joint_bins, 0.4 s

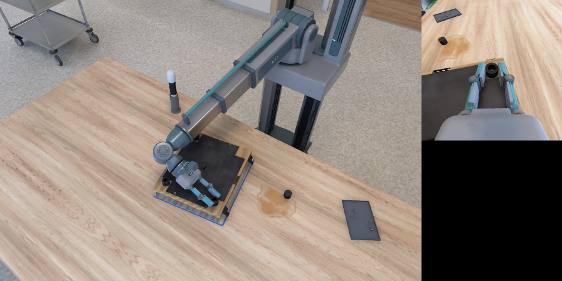R joints 8 78 142 144 64 -92 75, 771 110 82, -1 91 -42, 100 1 0, 26. Torso joints 605. Base. Camera 1215 450 1032, -52 -40 -76, -59 80 -2

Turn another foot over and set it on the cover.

128 128 128 128 128 128 128 0 128 128 128 128
